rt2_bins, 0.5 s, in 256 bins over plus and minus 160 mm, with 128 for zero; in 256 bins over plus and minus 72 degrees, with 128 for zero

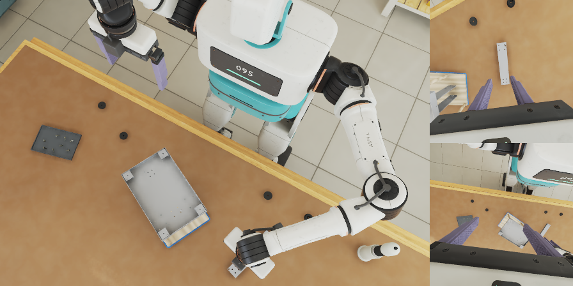R 314 -201 457, 0 0 -100, 0 100 0, 128. L 530 222 119, 0 0 -100, 27 96 0, 52. Base. Camera 624 176 1220, -30 -16 -94, -49 87 0

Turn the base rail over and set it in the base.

0 128 128 128 128 128 128 0 134 134 78 128 128 124 151 128 128 128
